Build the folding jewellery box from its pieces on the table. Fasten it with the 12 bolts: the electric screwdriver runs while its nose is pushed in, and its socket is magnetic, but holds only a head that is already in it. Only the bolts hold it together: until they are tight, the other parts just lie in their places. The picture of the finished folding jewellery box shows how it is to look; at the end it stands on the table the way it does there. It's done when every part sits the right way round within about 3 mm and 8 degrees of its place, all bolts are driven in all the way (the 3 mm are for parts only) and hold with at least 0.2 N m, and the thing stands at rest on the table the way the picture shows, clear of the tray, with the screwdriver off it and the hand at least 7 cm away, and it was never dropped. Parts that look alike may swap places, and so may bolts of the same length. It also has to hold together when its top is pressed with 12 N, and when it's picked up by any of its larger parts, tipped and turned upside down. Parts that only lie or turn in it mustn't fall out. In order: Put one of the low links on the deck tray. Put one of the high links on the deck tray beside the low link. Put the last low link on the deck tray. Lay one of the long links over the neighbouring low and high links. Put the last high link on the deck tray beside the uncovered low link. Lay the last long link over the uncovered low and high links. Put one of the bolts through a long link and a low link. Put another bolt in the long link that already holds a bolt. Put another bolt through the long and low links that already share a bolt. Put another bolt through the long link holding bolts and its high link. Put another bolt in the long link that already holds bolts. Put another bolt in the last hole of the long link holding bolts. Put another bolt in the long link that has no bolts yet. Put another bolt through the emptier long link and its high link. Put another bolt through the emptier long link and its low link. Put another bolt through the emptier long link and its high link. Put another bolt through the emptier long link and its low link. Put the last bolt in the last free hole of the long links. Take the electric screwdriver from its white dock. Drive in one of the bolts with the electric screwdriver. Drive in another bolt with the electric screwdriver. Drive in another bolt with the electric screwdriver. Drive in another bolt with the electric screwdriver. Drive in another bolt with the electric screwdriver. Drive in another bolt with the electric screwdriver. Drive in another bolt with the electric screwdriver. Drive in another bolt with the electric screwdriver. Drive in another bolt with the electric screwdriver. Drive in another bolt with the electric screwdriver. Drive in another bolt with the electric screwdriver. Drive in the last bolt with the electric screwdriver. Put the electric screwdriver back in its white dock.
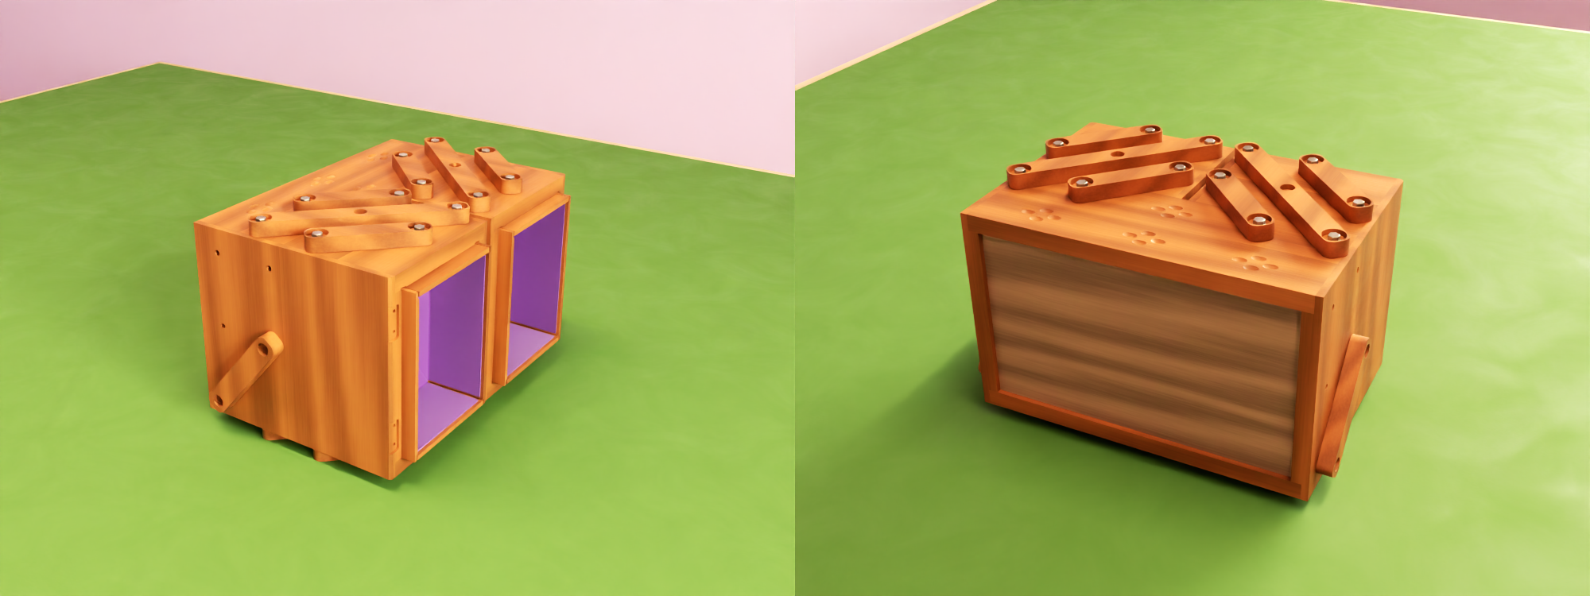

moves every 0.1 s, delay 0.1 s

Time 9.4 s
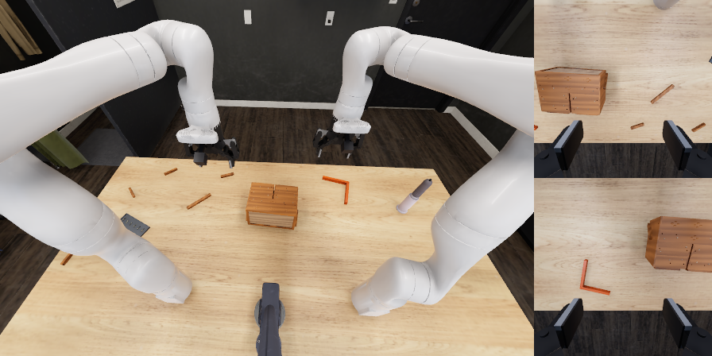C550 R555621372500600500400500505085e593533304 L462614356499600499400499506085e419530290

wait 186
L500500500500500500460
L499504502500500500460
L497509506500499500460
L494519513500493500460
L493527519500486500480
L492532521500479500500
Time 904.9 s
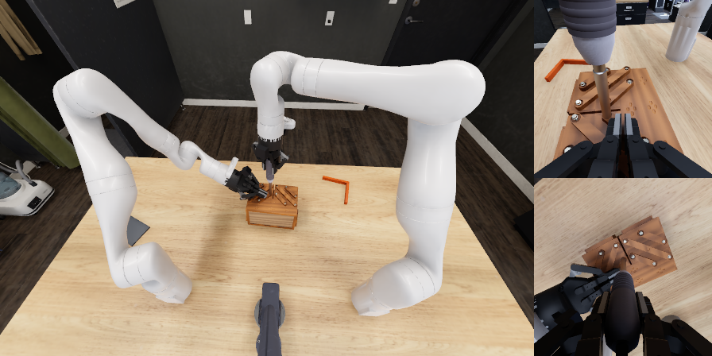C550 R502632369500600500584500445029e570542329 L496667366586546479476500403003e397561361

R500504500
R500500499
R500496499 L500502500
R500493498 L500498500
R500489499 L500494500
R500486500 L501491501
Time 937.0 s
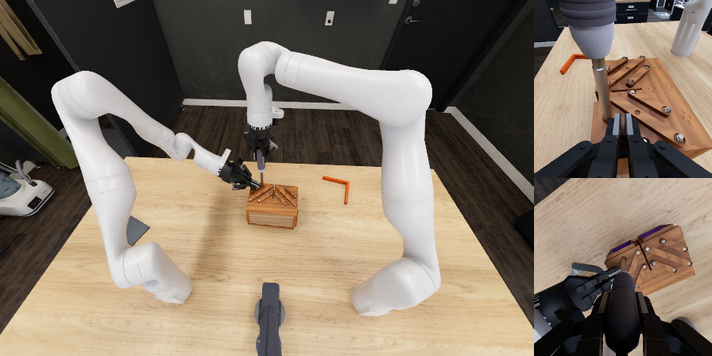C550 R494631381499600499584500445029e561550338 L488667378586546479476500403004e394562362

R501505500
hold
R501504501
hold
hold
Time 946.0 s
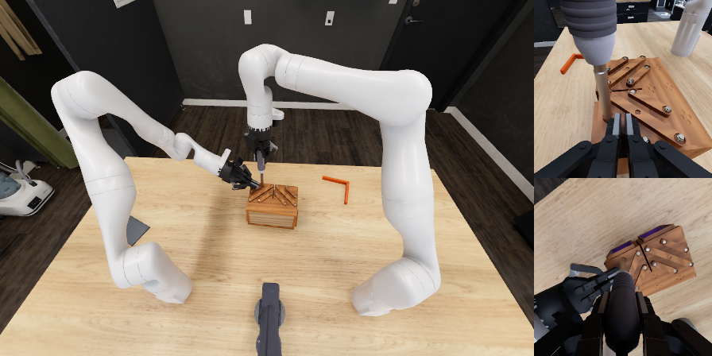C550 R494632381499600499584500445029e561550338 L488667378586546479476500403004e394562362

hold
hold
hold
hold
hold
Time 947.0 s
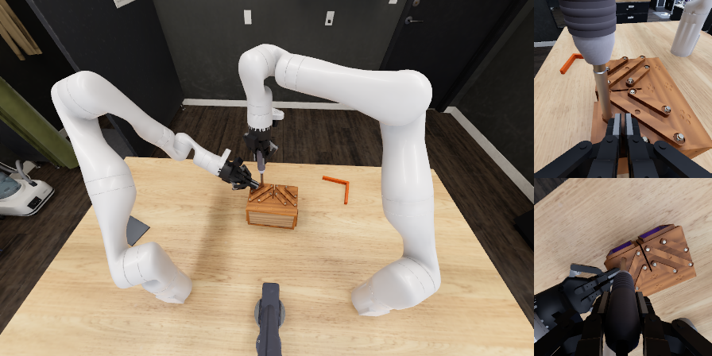C550 R494632381499600499584500445029e561550338 L488667378586546479476500403004e394562362

R501502500 L499498500
R501497500 L497492500
R501494500 L489482501
R500492500 L478474502
R500491500 L466473504
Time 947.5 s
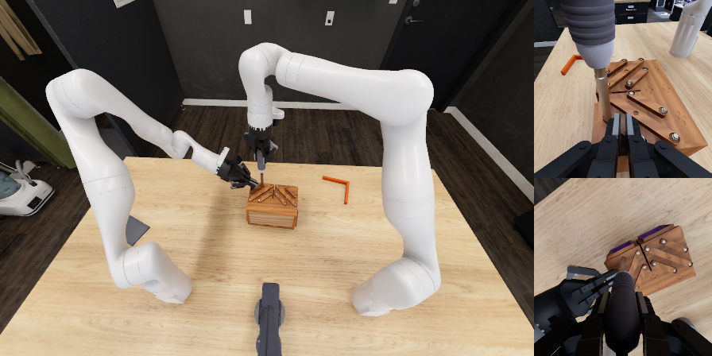C550 R495632381499600499584501445029e562550338 L485662378586547479476500403005e393557356

L460476503
L455480503
L452482501
R498496499 L450483502e487495485
R497493496 L450484503
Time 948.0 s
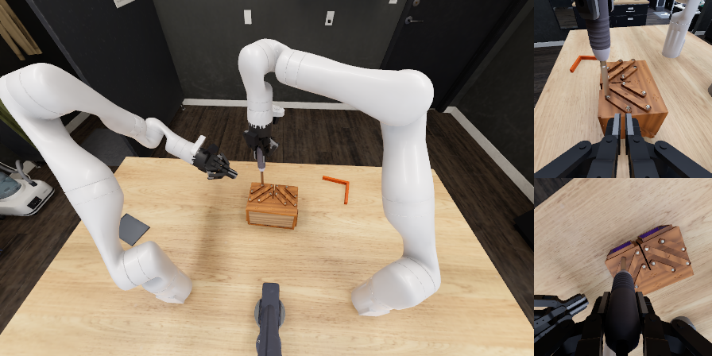C550 R495630381499600499584500445029e561550338 L462650379586547480477500403005e386551344

R492492490e497500499 L451486504
R487493485 L452489503
R484497482 L460492502
R485500482 L471493501
R489501485 L485495500
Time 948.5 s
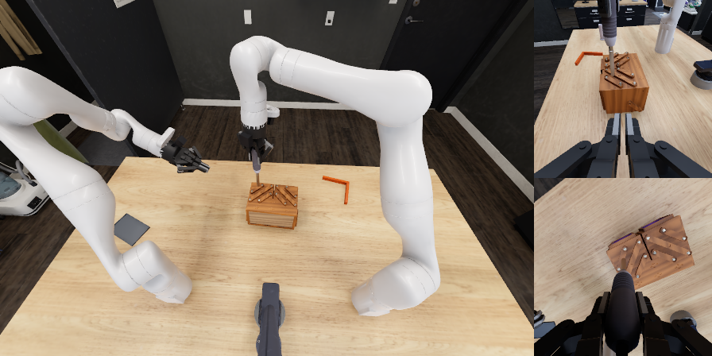C550 R489627374499600499584501445029e558549336 L438644380586547479477500403005e379552340

R493500490 L494498501
R496499495 L500500500
hold
hold
hold
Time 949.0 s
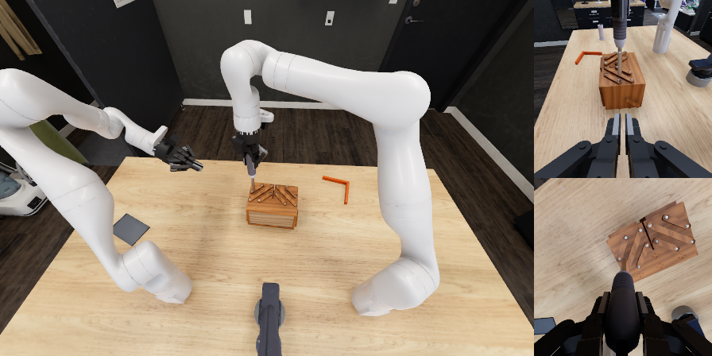C550 R486627370499600499584501445029e557549334 L436643381586546479476500403005e379552340

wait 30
R499500501
R497500503
R496501504
R496501503
R496503502
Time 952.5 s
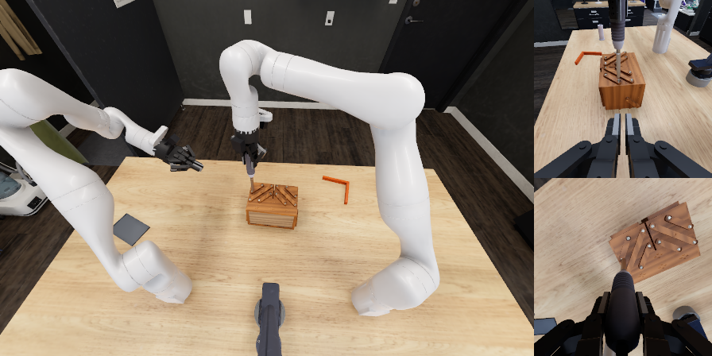C550 R485628372499600499584501445029e556550336 L436643381586546479476500403005e379552340

R497504502
R499504501
R500503501
R500503500
R500503500
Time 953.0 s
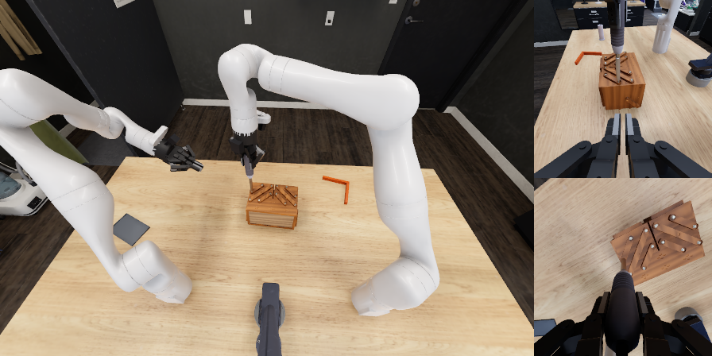C550 R484630372499600499584501445029e555551336 L436643381586546479476500403005e379552340

R500503500
R501503500
R501504500
R501505500
hold
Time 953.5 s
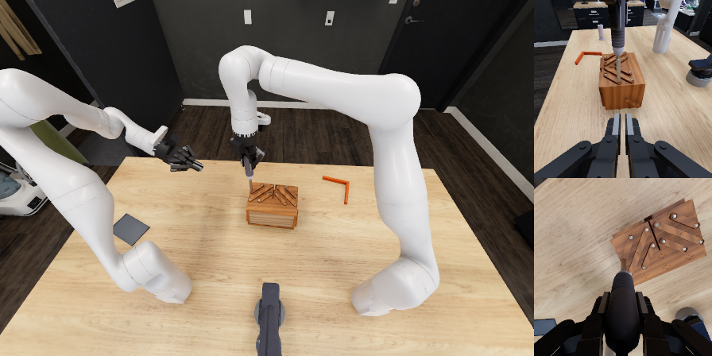C550 R484631372498600499584501445029e555551336 L436643381586546479476500403005e379552340

hold
hold
R500505500
hold
R499505500
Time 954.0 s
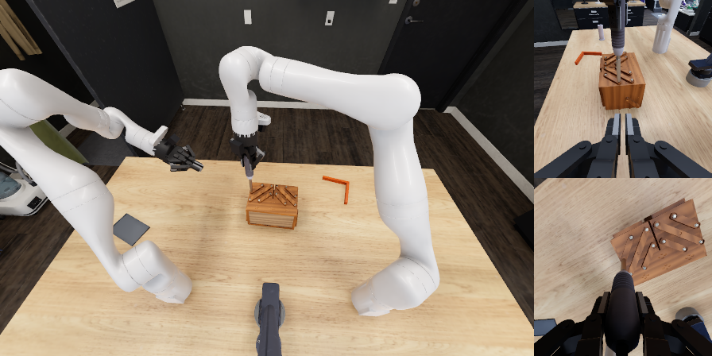C550 R484631372498600499584501445029e555551336 L436643381586546479476500403005e379552340

R500505501
hold
hold
R500505501
hold
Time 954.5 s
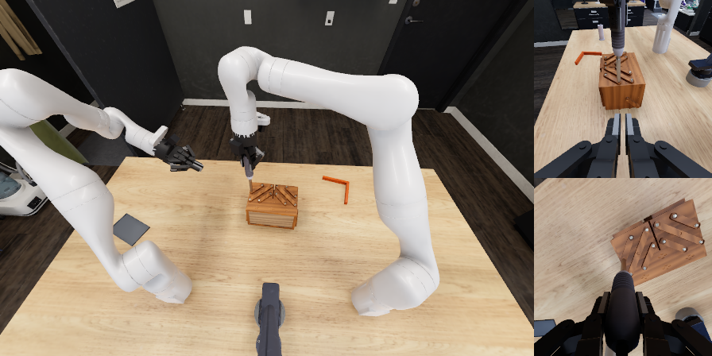C550 R483631372499600499584500445029e555551336 L436643381586546479476500403005e379552340

R500506500
hold
hold
hold
hold
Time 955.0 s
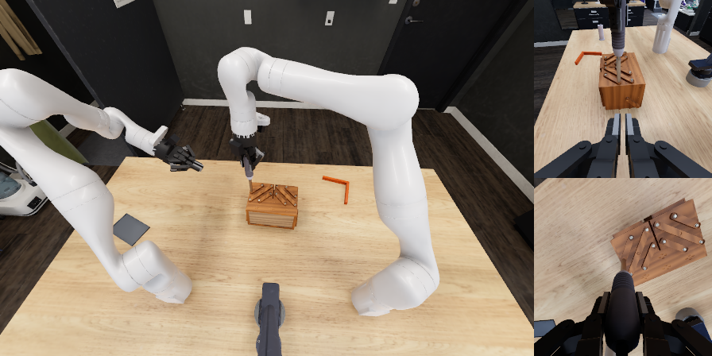C550 R483631372499600499584501445029e555551336 L436643381586546479476500403005e379552340

R499505501
hold
hold
hold
hold
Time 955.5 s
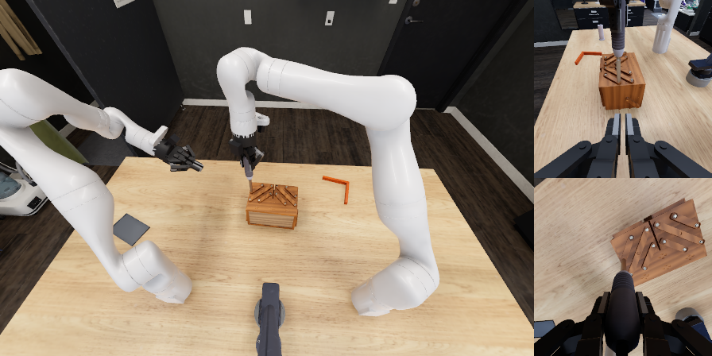C550 R483631372499600499584500445029e554551337 L436643381586546479476500403005e379552340

hold
hold
hold
hold
R500504500
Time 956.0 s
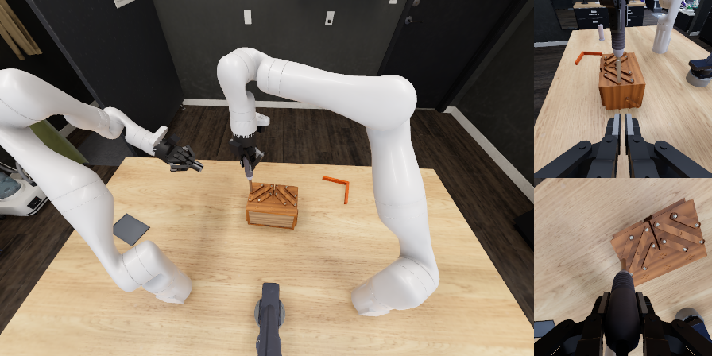C550 R483631372499600499584500445029e554551337 L436643381586546479476500403005e379552340

hold
R501504500
hold
hold
R500505501
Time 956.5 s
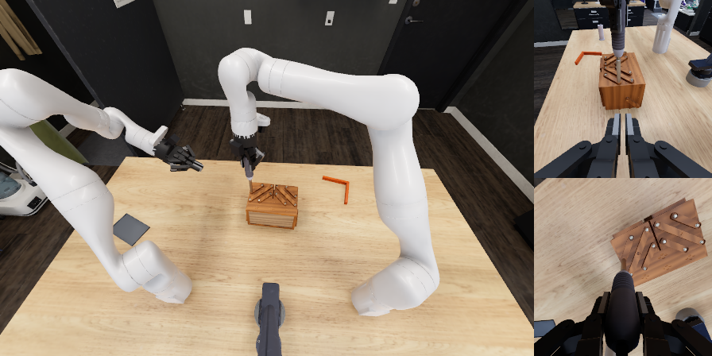C550 R484632372499600499584501445029e555551336 L436643381586546479476500403005e379552340

hold
hold
hold
hold
hold
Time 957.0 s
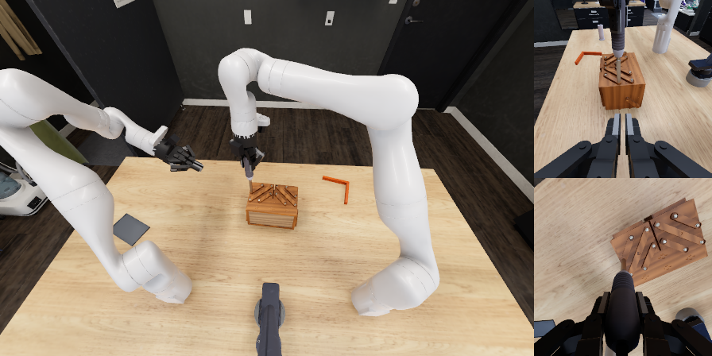C550 R483632372499600499584500445029e555551337 L436643381586546479476500403005e379552340

R500505500
hold
R500505501
hold
R500505501
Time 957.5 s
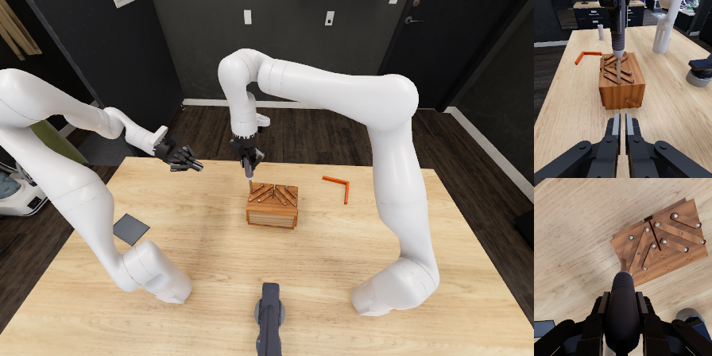C550 R483632372499600499584500445029e555551337 L436643381586546479476500403005e379552340

hold
R500505500
hold
hold
hold
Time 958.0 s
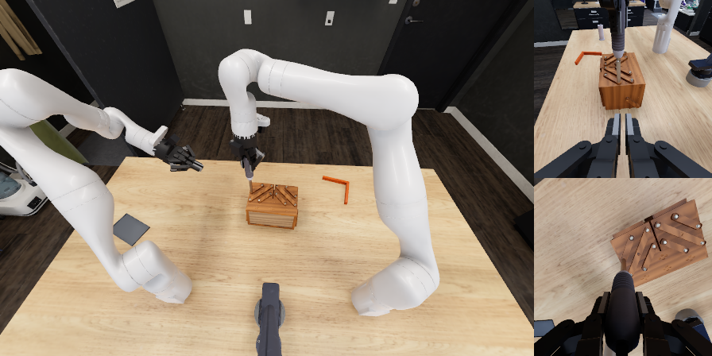C550 R484632372499600499584500446029e555551337 L436643381586546479476500403005e379552340

hold
R500506500
hold
hold
hold
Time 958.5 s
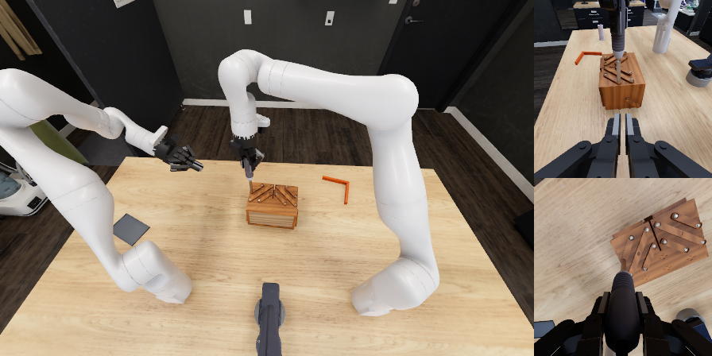C550 R483632372499600499584501445029e555551337 L436643381586546479476500403005e379552340

hold
hold
hold
hold
hold
hold
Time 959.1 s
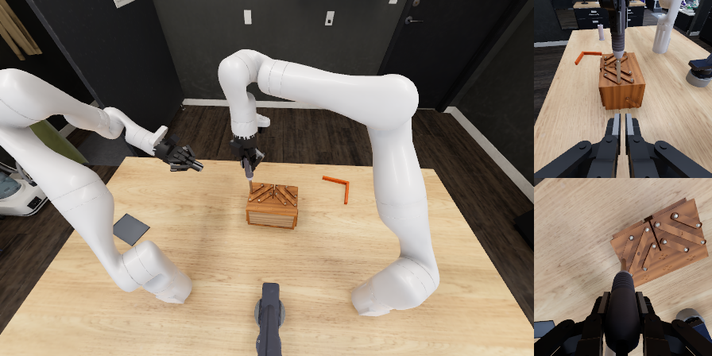C550 R483632372499600499584501445029e555551337 L436643381586546479476500403005e379552340

hold
hold
hold
hold
hold
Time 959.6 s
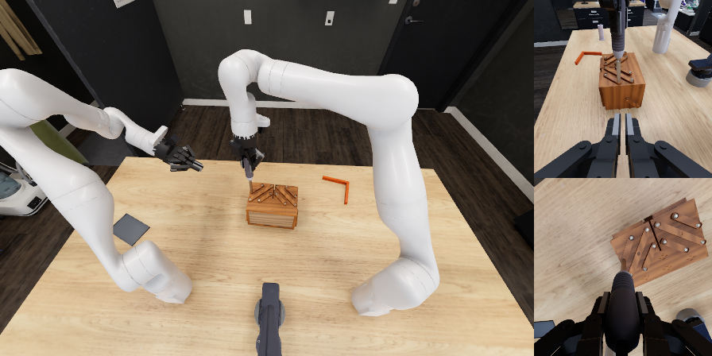C550 R483632372499600499584501445029e555551336 L436643381586546479476500403005e379552340

hold
hold
hold
hold
hold
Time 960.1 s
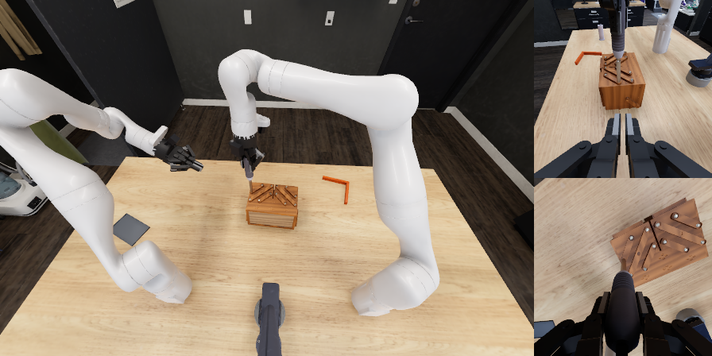C550 R483632372499600499584501445029e555551336 L436643381586546479476500403005e379552340

R500504500
R500500500
R500495500
R500493500
R500490500
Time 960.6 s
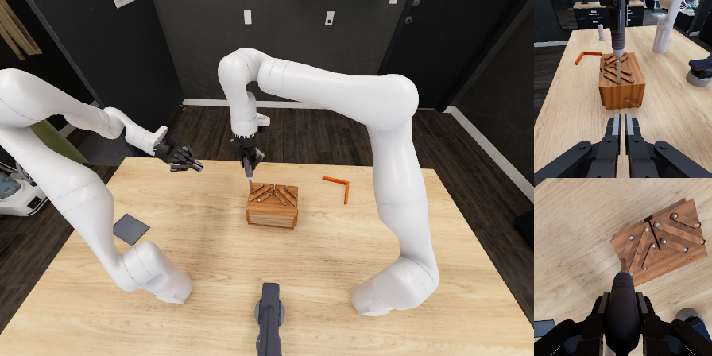C550 R484632372499600499584501445029e555551336 L436643381586546479476500403005e379552340

R499487497
R496492492
R492497485
R490497481
R491498482
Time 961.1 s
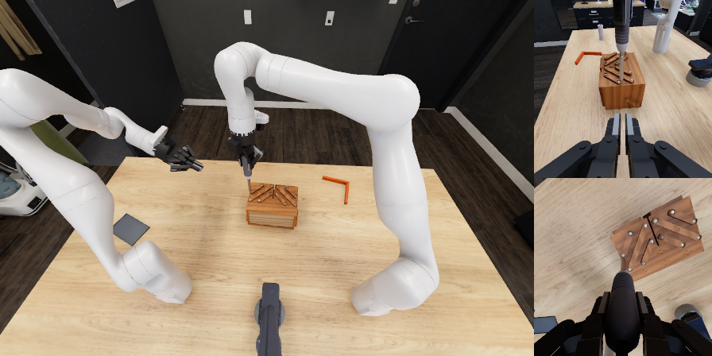C550 R481628368499600499584500445029e553550333 L436643381586546479476500403005e379552340

R495499488
hold
hold
R500499500
hold
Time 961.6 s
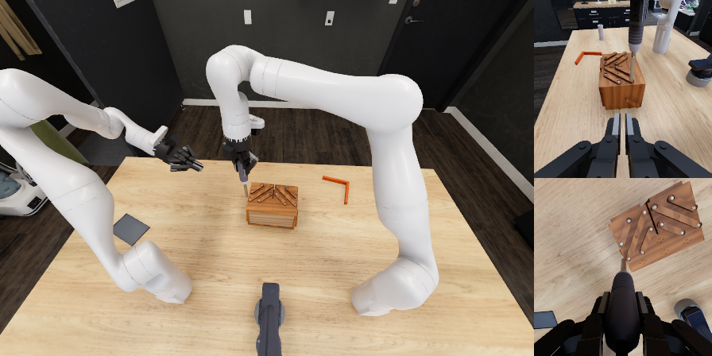C550 R479628363499600499584501445029e553549332 L436643381586546479476500403005e379552340

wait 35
R501499500
R503500498
R506501497
R507501497
R506501498
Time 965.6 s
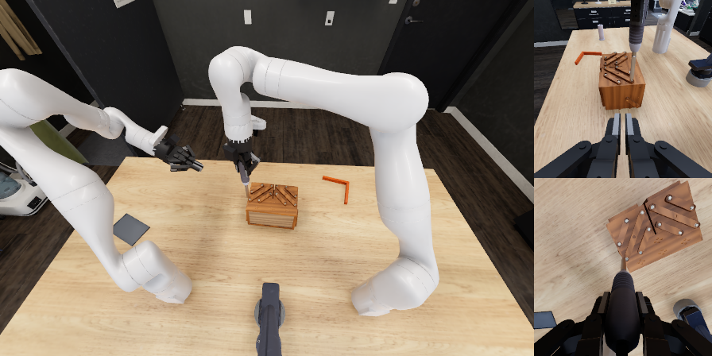C550 R481628362499600499584501445029e555548331 L436643381586546479476500403005e379552340

R504502499e505500502
R502503500
R501504500
R500504499
R500503499
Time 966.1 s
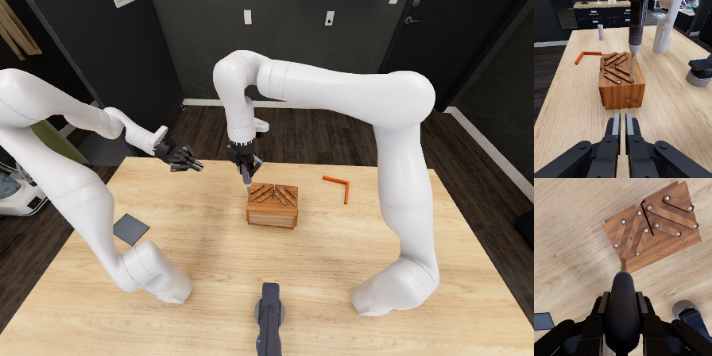C550 R482630362499600499584501445029e556547332 L436643381586546479476500403005e379552340

R501504500
R501505500
R500505500
R499505500
R499506500
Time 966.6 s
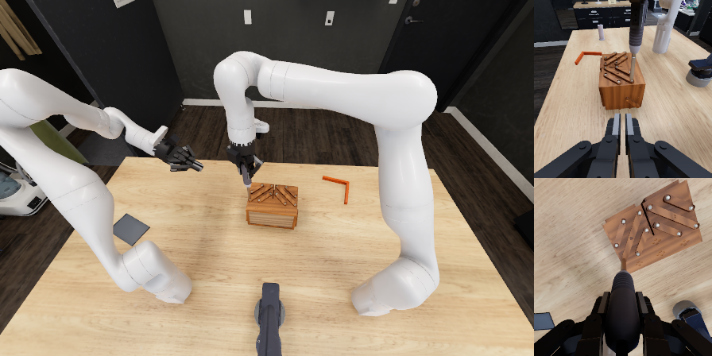C550 R482630362499600500584501445029e556547331 L436643381586546479476500403005e379552340

hold
R500506501
hold
R500504501
R500505501
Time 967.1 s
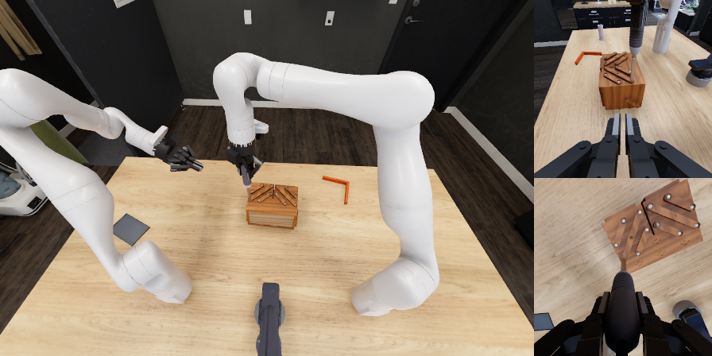C550 R482631362499600499584501445029e556548332 L436643381586546479476500403005e379552340

hold
R500505500
hold
hold
hold
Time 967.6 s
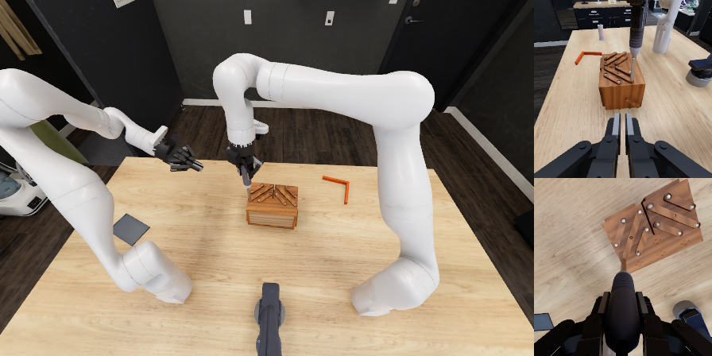C550 R482631362499600499584501445029e556548332 L436643381586546479476500403005e379552340

R500505500
hold
R500505501
hold
hold
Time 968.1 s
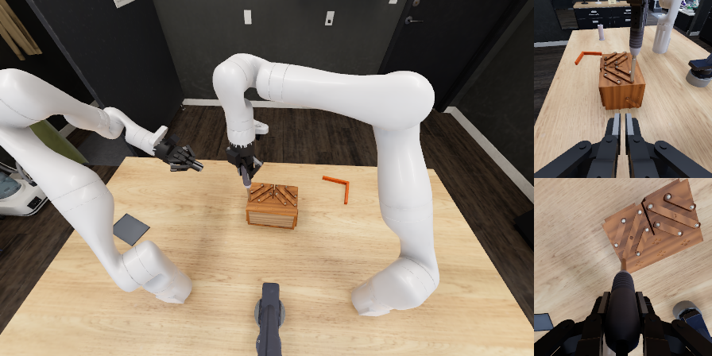C550 R482631362499600499584500445029e556548332 L436643381586546479476500403005e379552340

hold
hold
hold
hold
hold
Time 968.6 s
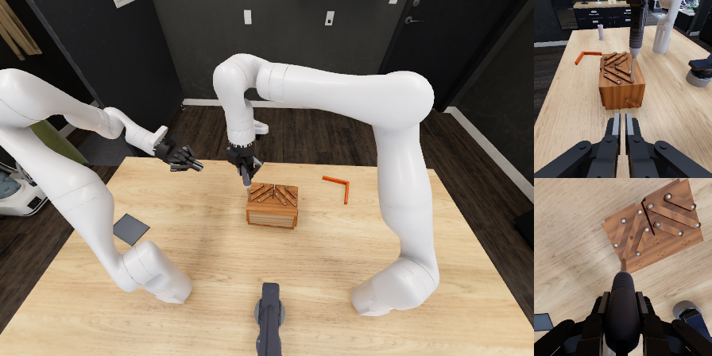C550 R482631362499600499584501445029e556548332 L436643381586546479476500403005e379552340

hold
hold
hold
hold
R501505500
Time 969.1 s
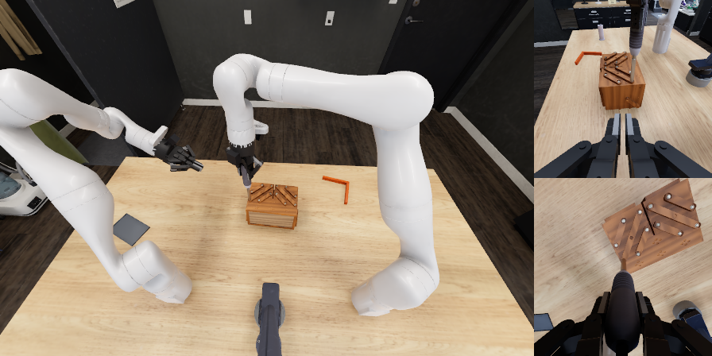C550 R482631362499600499584500445029e556548332 L436643381586546479476500403005e379552340

hold
hold
R500505501
hold
hold
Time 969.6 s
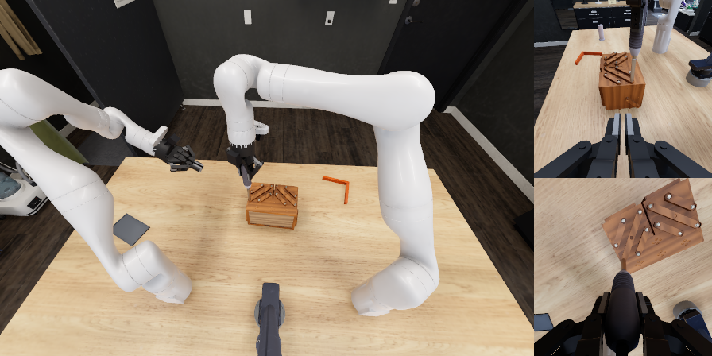C550 R482632362499600499584501445029e556548332 L436643381586546479476500403005e379552340

R500505500
hold
hold
hold
R501505500
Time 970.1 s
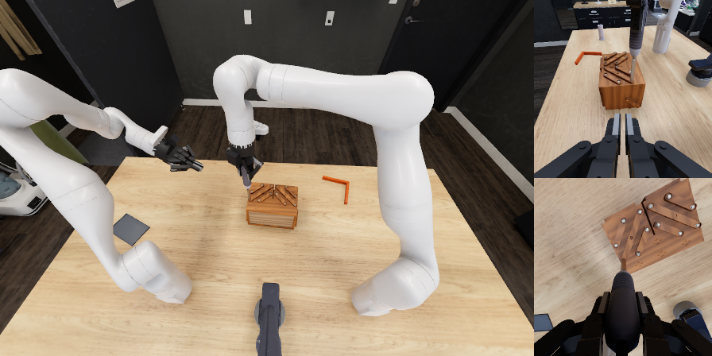C550 R482632362499600499584501445029e556548332 L436643381586546479476500403005e379552340

hold
hold
R501505501
hold
hold
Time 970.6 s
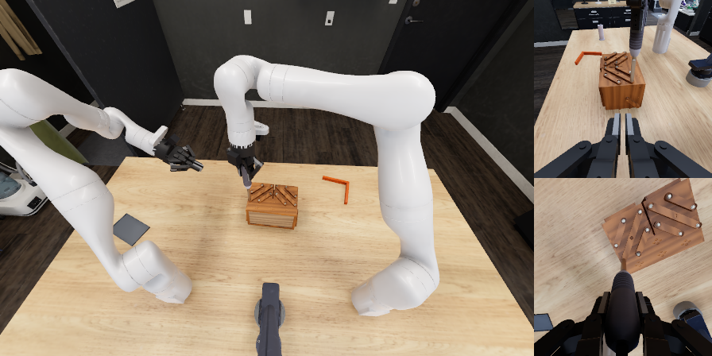C550 R482632362498600499584501445029e556547332 L436643381586546479476500403005e379552340

hold
hold
hold
hold
R500505501
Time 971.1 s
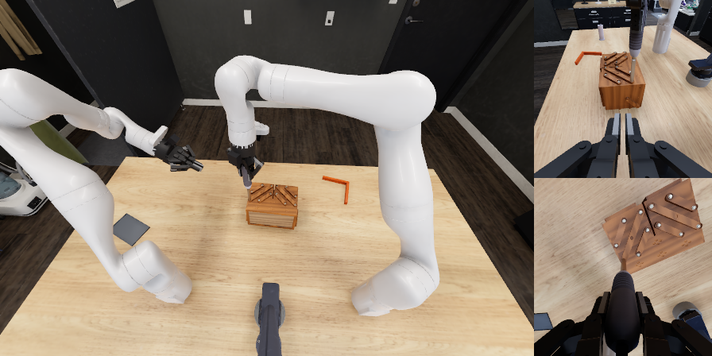C550 R482632362498600499584501446029e556547332 L436643381586546479476500403005e379552340

hold
R500506501
hold
hold
R500505500
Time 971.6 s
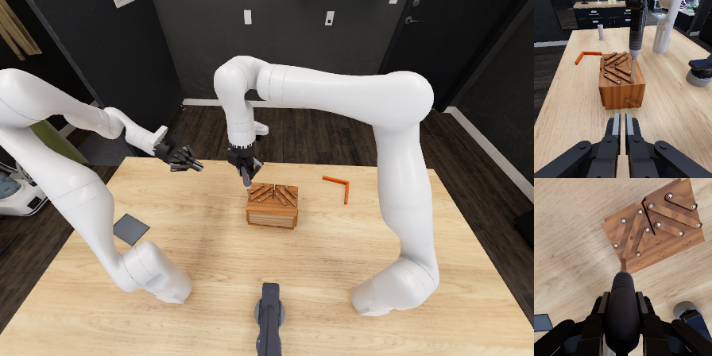C550 R482632362499600499584500445029e556548332 L436643381586546479476500403005e379552340

hold
hold
hold
hold
hold
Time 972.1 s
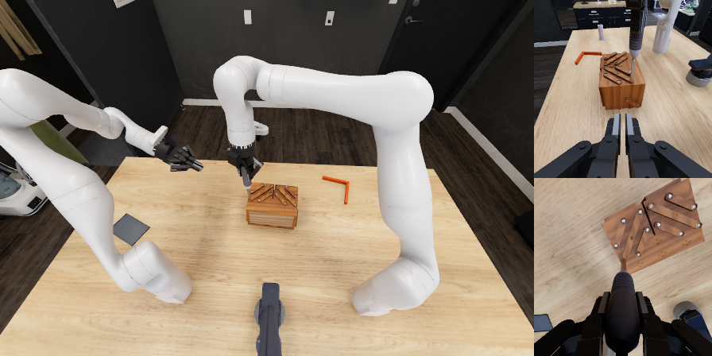C550 R482632362499600499584500445029e556548332 L436643381586546479476500403005e379552340

hold
hold
hold
hold
hold
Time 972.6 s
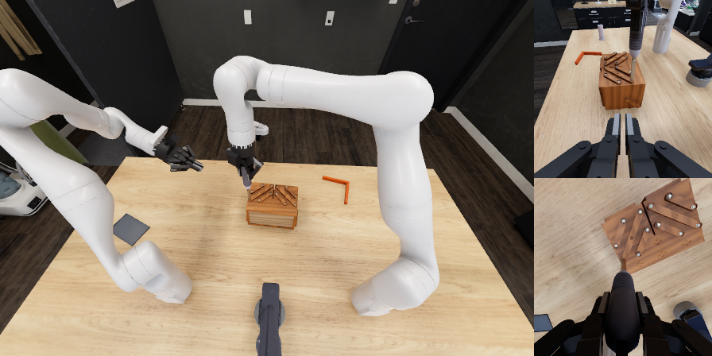C550 R482632362499600499584500445029e556548332 L436643381586546479476500403005e379552340

hold
hold
hold
hold
hold
